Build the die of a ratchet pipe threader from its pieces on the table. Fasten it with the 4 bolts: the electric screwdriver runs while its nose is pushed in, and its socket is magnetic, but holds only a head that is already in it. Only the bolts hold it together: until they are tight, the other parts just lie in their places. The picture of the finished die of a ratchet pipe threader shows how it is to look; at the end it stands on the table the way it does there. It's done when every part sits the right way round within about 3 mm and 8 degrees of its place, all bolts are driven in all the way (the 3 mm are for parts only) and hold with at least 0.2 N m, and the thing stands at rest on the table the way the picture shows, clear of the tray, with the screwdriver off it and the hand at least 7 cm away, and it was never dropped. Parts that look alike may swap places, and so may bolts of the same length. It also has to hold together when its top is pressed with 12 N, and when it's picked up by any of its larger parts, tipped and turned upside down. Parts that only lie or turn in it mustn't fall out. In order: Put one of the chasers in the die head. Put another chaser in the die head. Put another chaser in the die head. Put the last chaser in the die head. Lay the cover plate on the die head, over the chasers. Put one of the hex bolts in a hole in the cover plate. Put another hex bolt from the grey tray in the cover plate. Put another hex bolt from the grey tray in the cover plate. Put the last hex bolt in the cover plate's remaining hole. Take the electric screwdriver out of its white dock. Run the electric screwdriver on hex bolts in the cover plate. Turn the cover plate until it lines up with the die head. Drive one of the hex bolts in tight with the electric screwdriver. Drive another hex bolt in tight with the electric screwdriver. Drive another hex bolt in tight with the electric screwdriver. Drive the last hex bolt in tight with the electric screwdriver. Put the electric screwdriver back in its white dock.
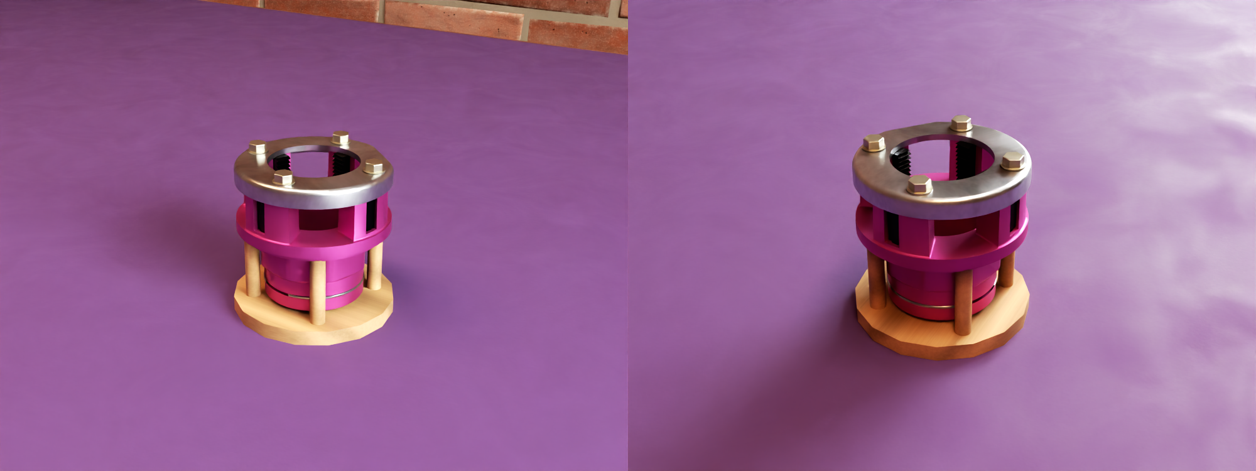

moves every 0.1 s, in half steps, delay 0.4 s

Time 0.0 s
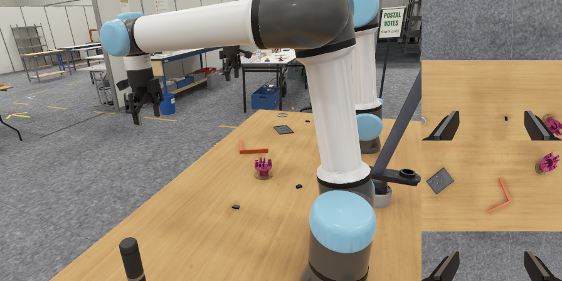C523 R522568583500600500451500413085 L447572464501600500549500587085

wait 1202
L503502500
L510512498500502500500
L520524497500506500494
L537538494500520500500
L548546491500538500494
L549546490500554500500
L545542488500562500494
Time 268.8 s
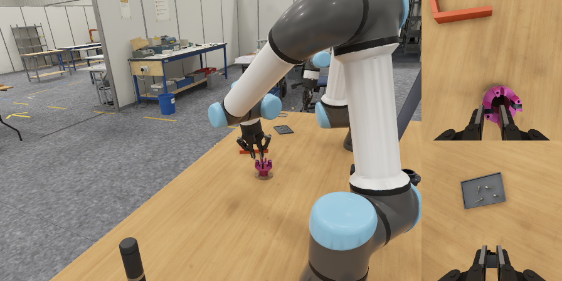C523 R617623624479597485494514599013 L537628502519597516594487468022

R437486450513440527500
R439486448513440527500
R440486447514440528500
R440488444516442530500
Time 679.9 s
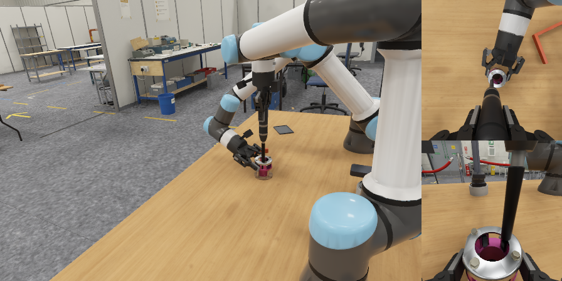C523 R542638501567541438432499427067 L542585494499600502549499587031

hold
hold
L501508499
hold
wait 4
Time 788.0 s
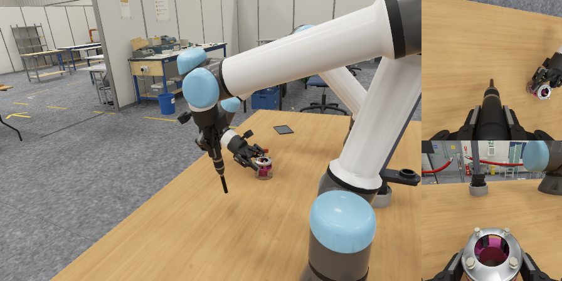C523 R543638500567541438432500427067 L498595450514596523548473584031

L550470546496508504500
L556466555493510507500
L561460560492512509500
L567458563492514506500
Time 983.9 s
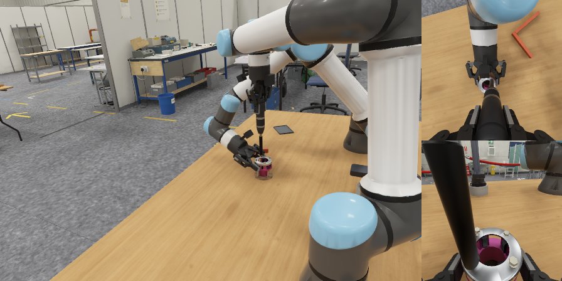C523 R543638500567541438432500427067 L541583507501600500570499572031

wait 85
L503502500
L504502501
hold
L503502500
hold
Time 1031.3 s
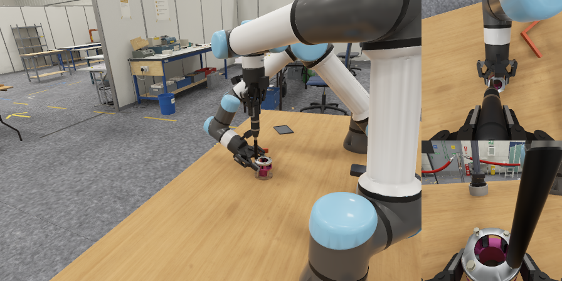C523 R543638500567541438432500427067 L535583500501600500570500572031

hold
hold
hold
hold
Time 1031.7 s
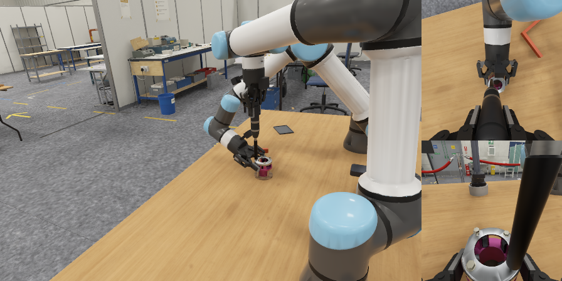C523 R543638500567541438432500427067 L535583500501600500570500572031

hold
hold
hold
hold
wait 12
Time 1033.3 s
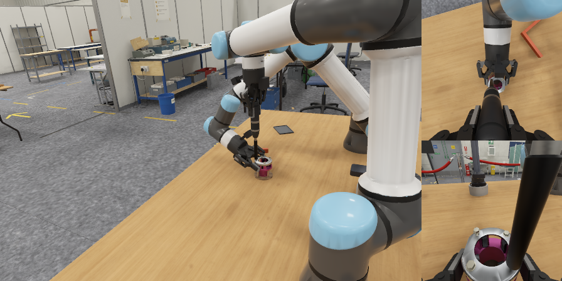C523 R543638500567541438432500427067 L535583500501600500570500572031

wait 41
L500500500
L500502500
L500506500
hold
L500506500
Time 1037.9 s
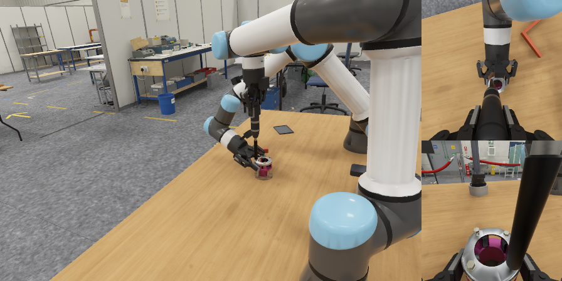C523 R543638500567541438432500427067 L535583500501600500570500572031

L500508500
hold
hold
hold
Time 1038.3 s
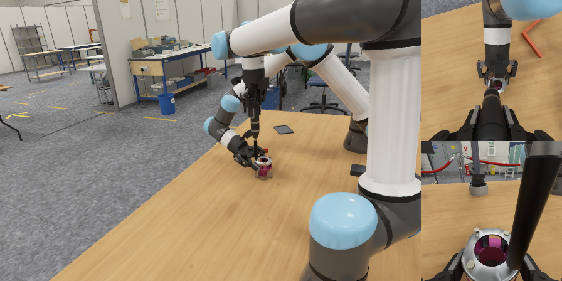C523 R543638500567541438432500427067 L535584500501600500570500572031

L501508499
hold
hold
L500506500
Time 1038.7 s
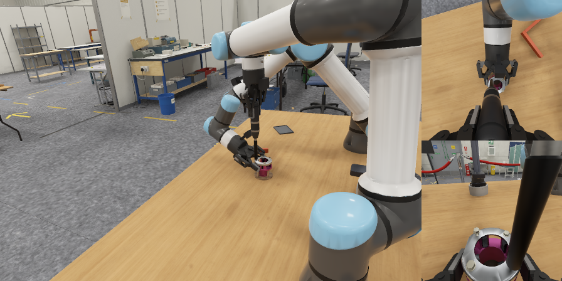C523 R543638500567541438432500427067 L535584500501600500570500572031

hold
L500508500
hold
hold
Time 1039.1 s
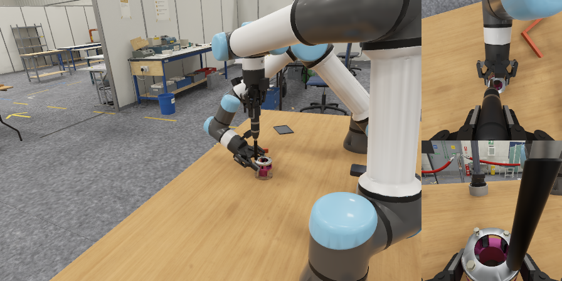C523 R543638500567541438432500427067 L535584500500600500570500572031

hold
hold
L500508500
hold
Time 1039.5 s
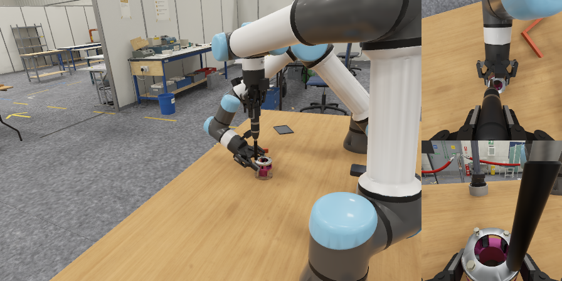C523 R543638500567541438432500427067 L535585500501600500570500572031

hold
hold
hold
L500508500
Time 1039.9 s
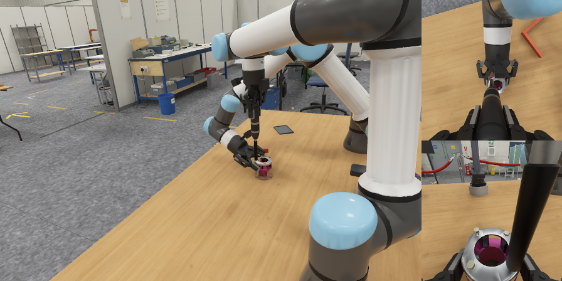C523 R543638500567541438432500427067 L535585500501600500570500572031

hold
hold
hold
hold
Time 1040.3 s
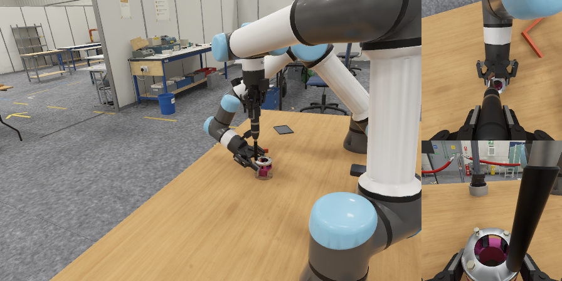C523 R543638500567541438432500427067 L535585500501600500570500572031

L500508500
hold
hold
hold
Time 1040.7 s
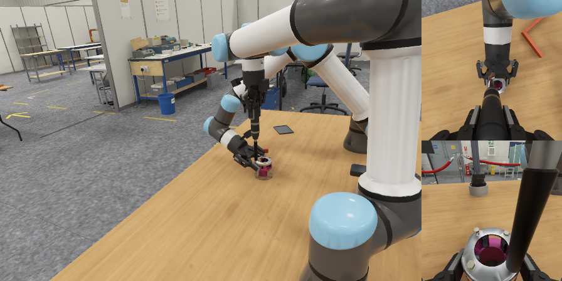C523 R543638500567541438432500427067 L535585500501600500570500572031

L500508500
hold
hold
L501508499
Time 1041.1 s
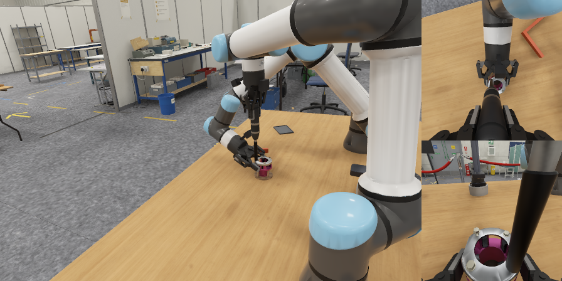C523 R543638500567541438432500427067 L535585500501600500570500572031

hold
hold
L500508500
hold
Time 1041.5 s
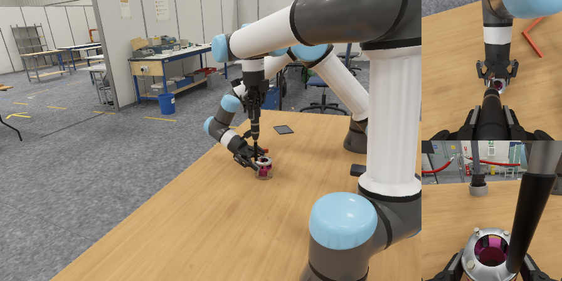C523 R543638500567541438432500427067 L535586500501600500570500572031

L500508500
hold
hold
hold
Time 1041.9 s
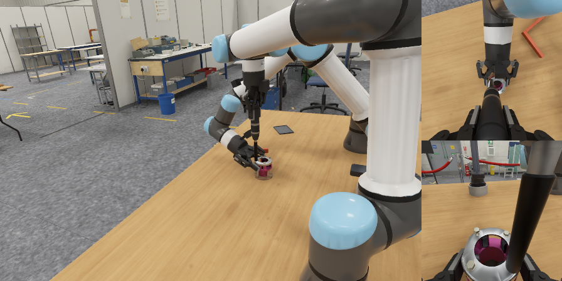C523 R543638500567541438432500427067 L535586500501600500570500572031

hold
hold
L500510500
hold
L500508500
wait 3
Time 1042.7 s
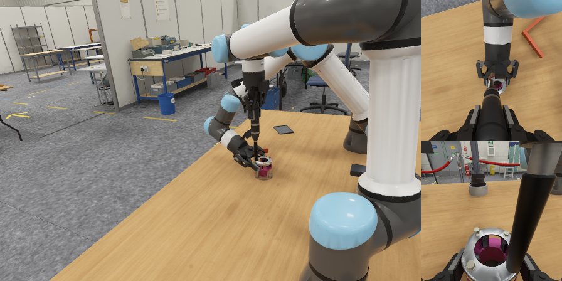C523 R543638500567541438432500427067 L535586500501600500570500572031

hold
hold
hold
hold
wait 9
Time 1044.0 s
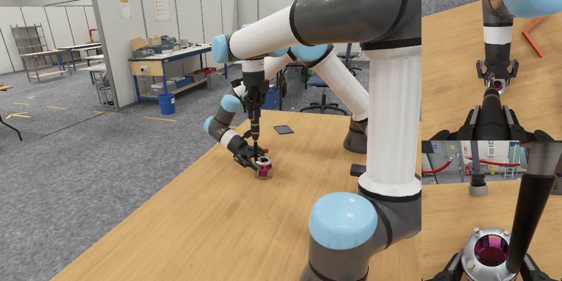C523 R543638500567541438432500427067 L535586500501600500570500572031

hold
hold
hold
hold
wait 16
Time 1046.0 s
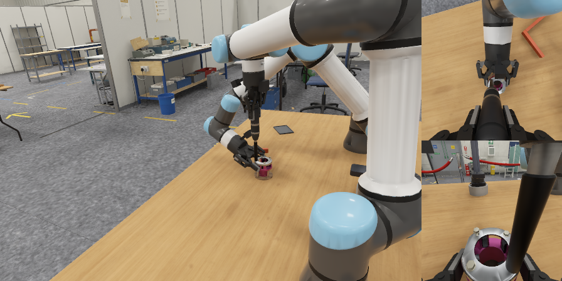C523 R543638500567541438432500427067 L535586500501600500570500572031

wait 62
L500498500
L501482501
L507470501
L517458503
L528464503
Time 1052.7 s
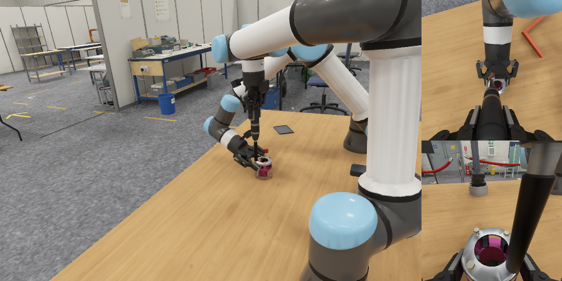C523 R543638500567541438432500427067 L535586500501600500570500572031

L537478502
L540494502
L541506501
L534516500
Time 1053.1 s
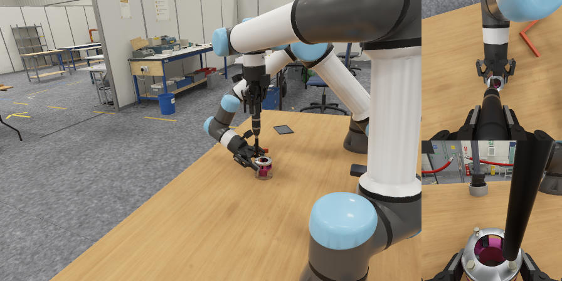C523 R543638500567541438432500427067 L538579501501600500570499572031

L524518501
L514512500
L506506500
hold
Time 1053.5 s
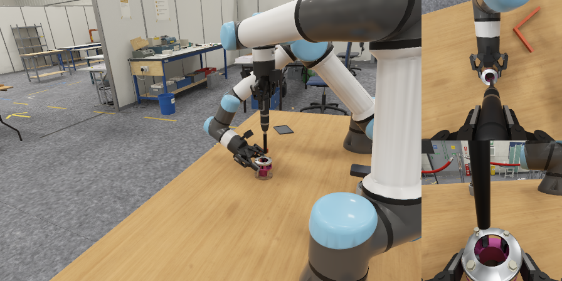C523 R543638500567541438432500427067 L546579501501600500570500572031

hold
L501498501
hold
hold
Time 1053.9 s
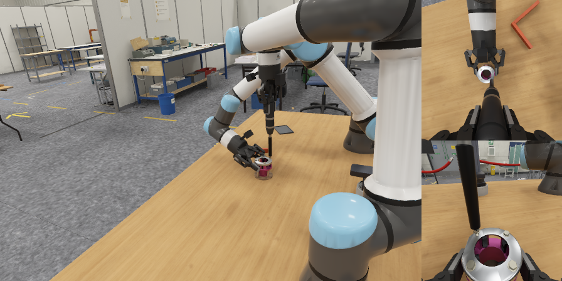C523 R543638500567541438432500427067 L549582501501600500570500572031

hold
hold
hold
hold
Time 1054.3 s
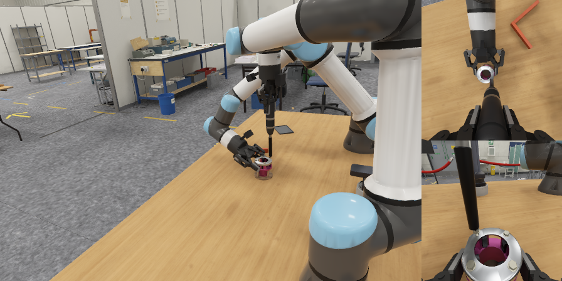C523 R543638500567541438432500427067 L549582501501600500570500572031

hold
hold
hold
hold
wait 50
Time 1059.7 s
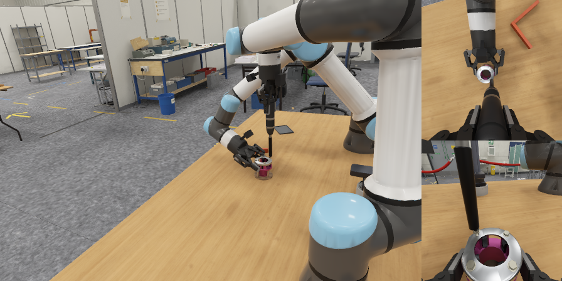C523 R543638500567541438432500427067 L549582501501600500570500572031

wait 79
L500500497
hold
L499500499
L499502499
L499502499
L499500499
L499500499
L499502499
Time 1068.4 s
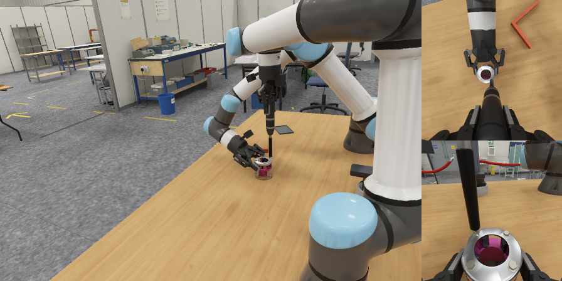C523 R543638500567541438432500427067 L549582501501600500570499572031

L499502499
hold
hold
hold
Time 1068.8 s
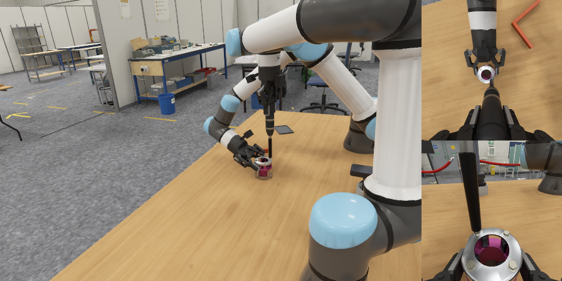C523 R543638500567541438432500427067 L549583501501600500570499571031

hold
hold
hold
hold
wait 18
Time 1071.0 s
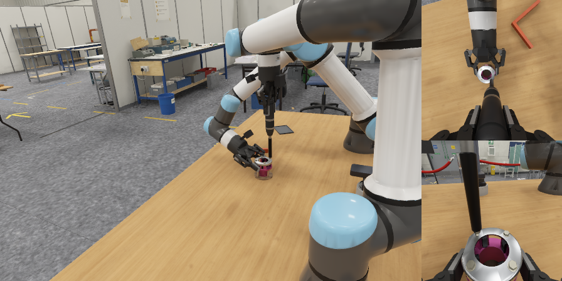C523 R543638500567541438432500427067 L549583501501600500570499572031

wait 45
L500504500
L500506500
hold
L500506500
hold
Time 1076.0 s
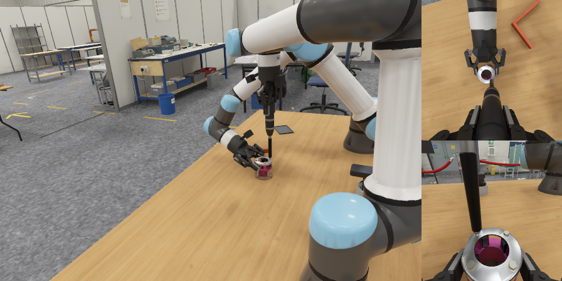C523 R543638500567541438432500427067 L549583501501600500570499572031

hold
L500502500
L500506500
hold
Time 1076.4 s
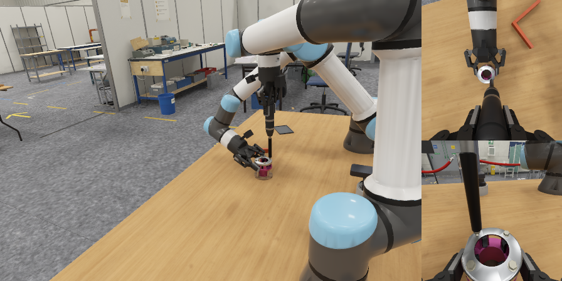C523 R543638500567541438432500427067 L549584501501600500570499572031

hold
L499506499
hold
hold
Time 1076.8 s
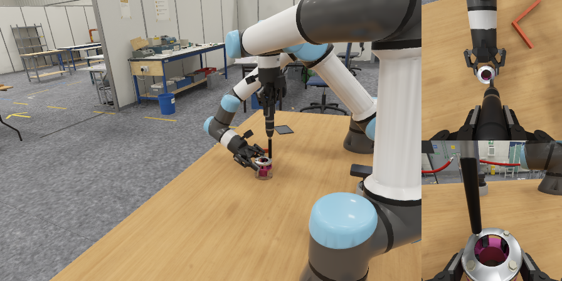C523 R543638500567541438432500427067 L549584501501600500570499572031

L500506500
hold
hold
L500506500
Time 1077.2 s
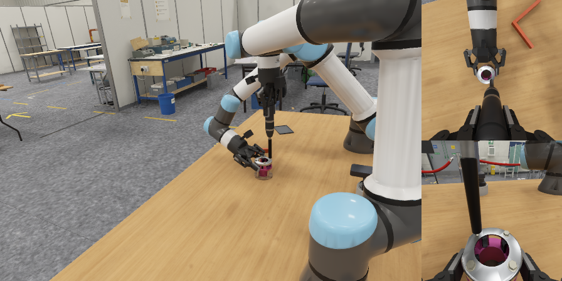C523 R543638500567541438432500427067 L549584501501600500570499572031

hold
L500508500
hold
hold
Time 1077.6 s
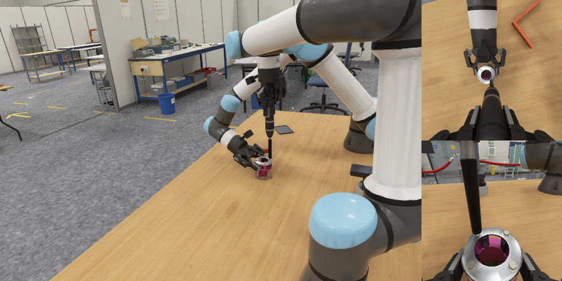C523 R543638500567541438432500427067 L549584501501600500570499572031

hold
hold
hold
hold
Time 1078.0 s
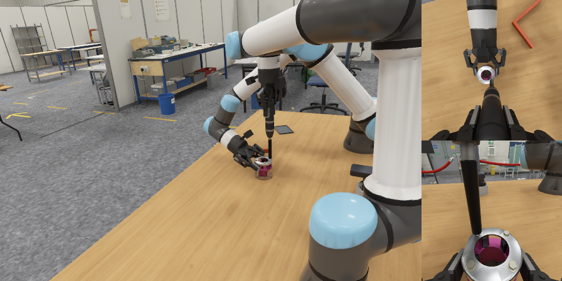C523 R543638500567541438432500427067 L549585501501600500570499572031

L501506499
hold
L500506500
hold
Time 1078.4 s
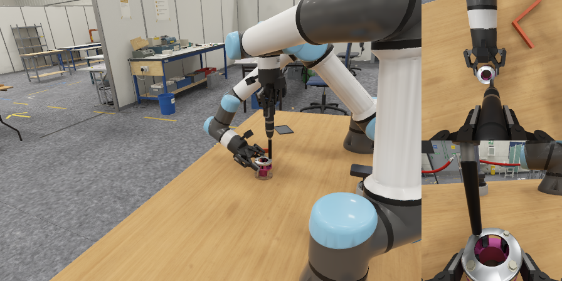C523 R543638500567541438432500427067 L549585501501600500570499572031

hold
L499506499
hold
L500506500
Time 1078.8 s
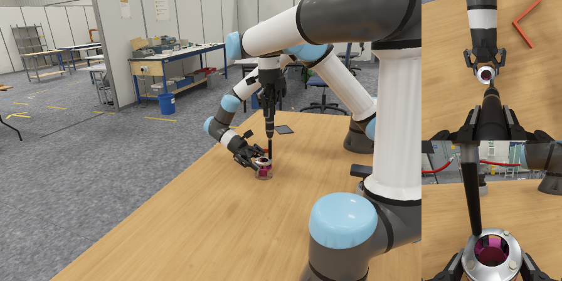C523 R543638500567541438432500427067 L549585501501600500570499572031

L501506499
hold
L500506500
L500508500
